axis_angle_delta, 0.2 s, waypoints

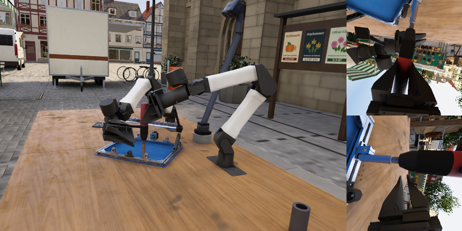R 423 209 94, -4 97 -23, -20 22 95, 13. L 372 184 170, 85 -32 -42, 35 94 1, 31. Camera 655 1112 408, -39 -90 -21, -92 39 5

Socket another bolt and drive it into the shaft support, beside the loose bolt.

right rotation: -0.70 0.71 -0.07 0.1
left position: 0.1 0.0 0.6; rotation: 0.34 0.94 0.05 0.3; gripper: 2.1
